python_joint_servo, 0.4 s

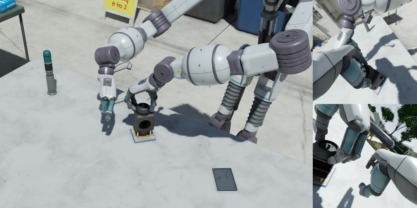R joints 47 29 -38 77 66 -53 -37, 800 -135 120, 17 11 -98, 59 79 19, 39, tips 22 17 145, 22 99 147, 8 55 93. L joints 92 27 -110 90 79 -34 15, 673 -61 153, -10 2 -100, -57 82 7, 53, tips 21 -20 153, 33 -93 155, 9 -93 154. Torso joints 563. Base. Camera 1482 913 1112, -54 -59 -60, -76 64 5
right.servo_j([0.816, 0.506, -0.658, 1.346, 1.149, -0.919, -0.637])
right.gripper.move(0.039)
right.move_thumb(0.022, 0.017, 0.145)
right.move_index(0.022, 0.099, 0.147)
right.move_middle(0.008, 0.055, 0.093)
left.servo_j([1.604, 0.468, -1.922, 1.578, 1.381, -0.592, 0.265])
left.gripper.move(0.053)
left.move_thumb(0.021, -0.020, 0.153)
left.move_index(0.033, -0.093, 0.155)
left.move_middle(0.009, -0.093, 0.154)
torso.move(0.563)
base.move(0.000, 0.000, 0.000)

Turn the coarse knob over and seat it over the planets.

right.move_thumb(0.022, 0.018, 0.145)
right.move_index(0.022, 0.099, 0.146)
left.servo_j([1.595, 0.466, -1.911, 1.555, 1.437, -0.604, 0.236])
left.gripper.move(0.036)
left.move_thumb(0.022, -0.026, 0.152)
left.move_index(0.033, -0.090, 0.155)
left.move_middle(0.009, -0.090, 0.154)
